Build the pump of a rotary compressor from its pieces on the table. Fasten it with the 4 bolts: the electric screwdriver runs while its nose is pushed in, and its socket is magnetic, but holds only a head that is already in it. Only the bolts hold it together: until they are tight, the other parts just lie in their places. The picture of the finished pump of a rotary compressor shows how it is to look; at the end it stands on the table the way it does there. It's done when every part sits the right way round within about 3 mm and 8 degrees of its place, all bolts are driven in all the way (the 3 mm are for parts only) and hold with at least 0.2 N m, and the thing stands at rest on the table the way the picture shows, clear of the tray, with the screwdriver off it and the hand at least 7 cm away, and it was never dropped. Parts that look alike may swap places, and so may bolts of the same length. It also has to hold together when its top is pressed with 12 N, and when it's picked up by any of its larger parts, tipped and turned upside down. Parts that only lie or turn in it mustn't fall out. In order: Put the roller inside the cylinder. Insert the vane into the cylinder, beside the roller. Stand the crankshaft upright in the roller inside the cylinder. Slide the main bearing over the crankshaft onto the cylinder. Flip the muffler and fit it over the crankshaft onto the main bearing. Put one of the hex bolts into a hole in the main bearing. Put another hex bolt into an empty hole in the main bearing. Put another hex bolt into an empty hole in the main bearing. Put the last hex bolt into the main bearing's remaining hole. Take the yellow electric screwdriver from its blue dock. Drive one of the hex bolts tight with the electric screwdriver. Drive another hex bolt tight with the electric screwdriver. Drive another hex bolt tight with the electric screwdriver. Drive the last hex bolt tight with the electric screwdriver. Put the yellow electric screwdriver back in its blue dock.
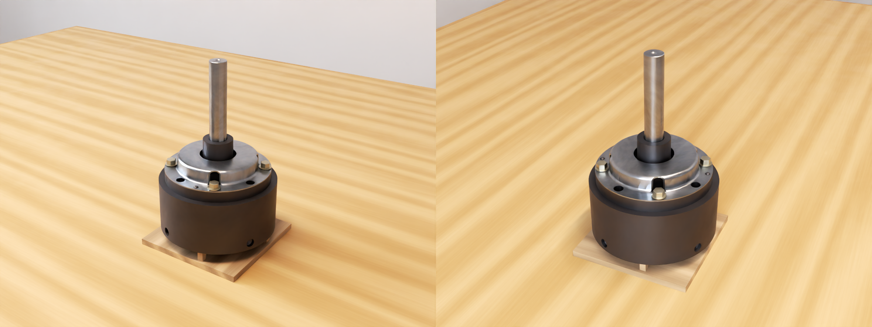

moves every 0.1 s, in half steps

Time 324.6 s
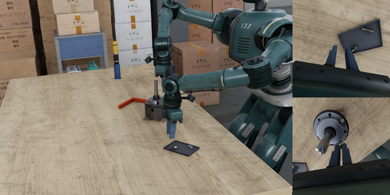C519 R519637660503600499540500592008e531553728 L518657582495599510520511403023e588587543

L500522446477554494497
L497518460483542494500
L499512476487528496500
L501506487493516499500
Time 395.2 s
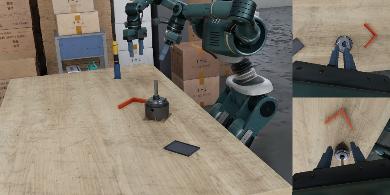C519 R487602698501600498578500563048e515537767 L514596650456590503503499600014e586543592

B504480501
B503484500
B502488500
B501493500
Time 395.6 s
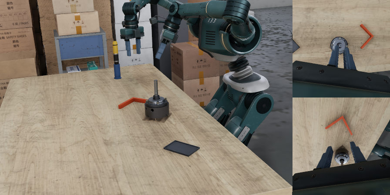C519 R484602705501600498578500563048e512537774 L511596657456590503503499600014e583543599

hold
hold
hold
hold
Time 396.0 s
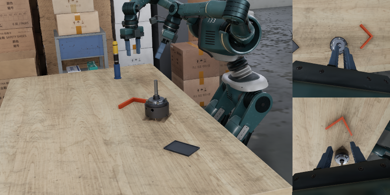C519 R484602705501600498578500563048e512537774 L511596657456590503503499600014e583543599

hold
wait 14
R499498507500496500500
R496492516500488500500
R490484532500476500500
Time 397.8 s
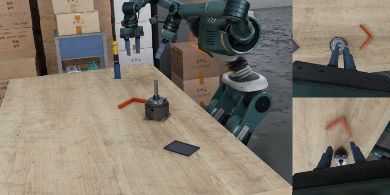C519 R483601707501600498575500566048e512537776 L511596657456590503503499600014e583543599

R484476552500460500500
R480468573499446501500
R478462589500436503500
R480460599500430503500
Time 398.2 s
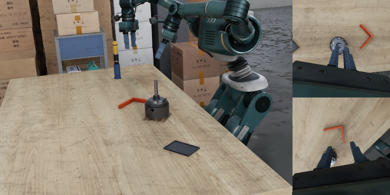C519 R479594721501600498546502589048e513537789 L511596657456590503503499600014e583543599

R478464600500428500500
R477470599500428500500
R476478597501428501500
R476486600501428501500e520516562
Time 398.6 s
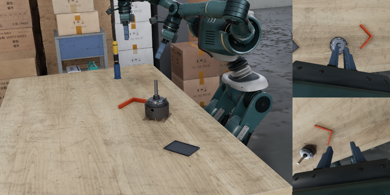C519 R474588743501600498494502600048e516541805 L511596657456590503503499600014e583543599

R474492602501428501500
R474496605501428501500
R476498603501428501500
R476496606500426500500
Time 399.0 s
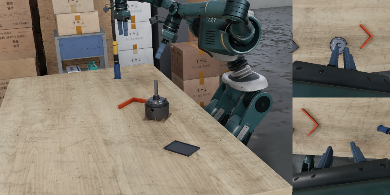C519 R469586765501600499444501583048e520546818 L511596657456590503503499600014e582543599

R475498609500426500500
R474500607501428501500
R473498606501428501500e521514530
R473500606501428501500
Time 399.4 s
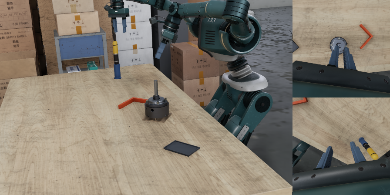C519 R463586788501600499410501543048e525551826 L511596657456590503503499600014e582543599

R471506605501428501500
R471520599500426500500
R473532592500426500500
R477542590501428501500
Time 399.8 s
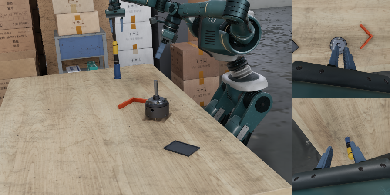C519 R457590809501600499400501490048e526555829 L511596657456590503503499600014e583543599

R480546593501428501500
R481546589501430501500
R480544576501438501500
R481534558501452501500
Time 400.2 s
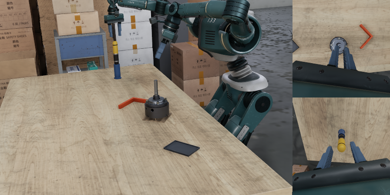C519 R453600828501600500417501444048e526560831 L511596657456590503503499600014e583543599

R489524540501468501500
R494514523501482501500
R499506510500492500500
hold
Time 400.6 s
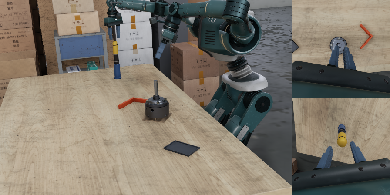C519 R451603834500600500427500431048e525562830 L511596657456590503503499600014e583543599

hold
hold
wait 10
R500502500
R499506499
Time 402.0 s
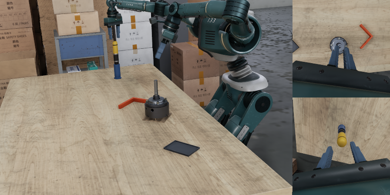C519 R451603833500600500427500431048e525562830 L511596657456590503503499600014e582543599

R499512499500500500503
R499522496
R500532497500500500497
R500542497e507508507
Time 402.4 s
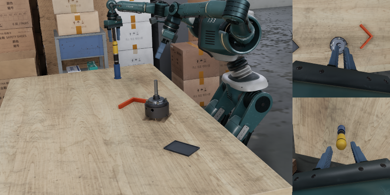C519 R451608833501600500427500431046e525563831 L511596657456590503503499600014e582543599

R501548499
R500546500
R501544501500500500497
R500540500500500500507
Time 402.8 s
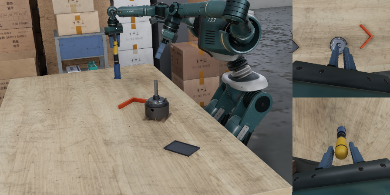C519 R451618833501600500427501431043e526566832 L511596657456590503503499600014e582543599

R500534500
R501522501
R500512503
hold
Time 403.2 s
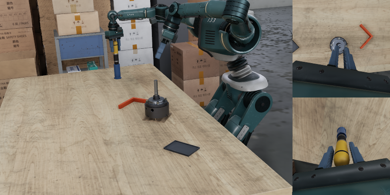C519 R451623833501600500427501431043e526568833 L511596657456590503503499600014e582543599

R500502500
R500500500500500500473
hold
hold
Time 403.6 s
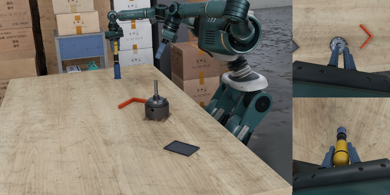C519 R451623833500600500427500431032e526568833 L511596657456590503503499600014e582543599

hold
hold
hold
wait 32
R501494501
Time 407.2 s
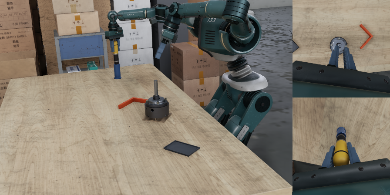C519 R451623833500600500427500431032e526568833 L511596657456590503503499600014e582543599

R500486500
R500468500
R500450497
R499436496
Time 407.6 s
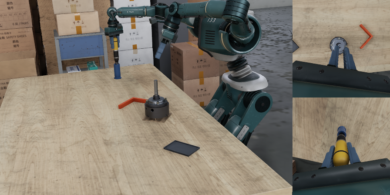C519 R451616833501600500427501431032e526566832 L511596657456590503503499600014e582543599

R499428496
R497428497
R497430497
R500436489
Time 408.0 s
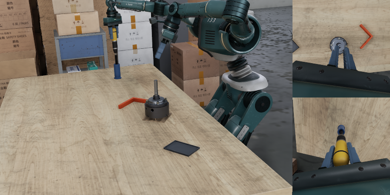C519 R451601832501600500427501431032e524561830 L510596657456590503503499600014e582543599

R503444477
R507460456
R510474434e507484501
R515488415
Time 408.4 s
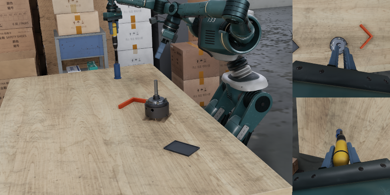C519 R453594821500600501427501431032e525557829 L510596657456590503503499600014e582543599

R517498404
R516504400
R515504398
R516504400
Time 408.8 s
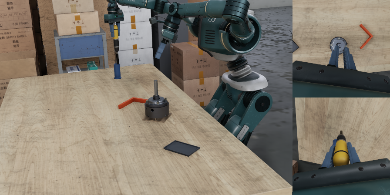C519 R456595800500600501427501431032e524557828 L511596657456590503503499600014e582542599

R519504402e489490480
R519504402
R519504402
R517506401
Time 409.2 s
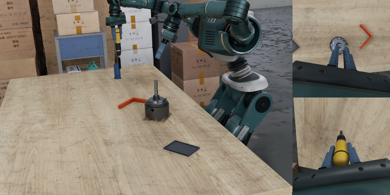C519 R460596779501600501427501431032e521555823 L511596657456590503503499600014e583543599

R519510400
R520506398e475484457
R522500397
R520496398
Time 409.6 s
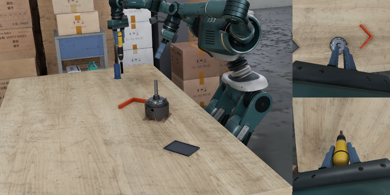C519 R464597757501600501427501431032e515552814 L511596657456590503503499600014e582543599

R517500398
R515502398
R513504400499498501500e478488432
R515502410
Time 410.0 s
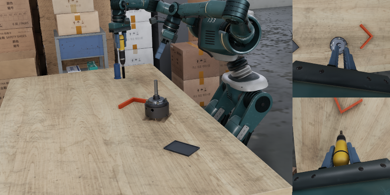C519 R468599736500600500428500431032e509550800 L511596657456590503503499600014e582543599

R514502421
R512502441
R509502463
R504498484
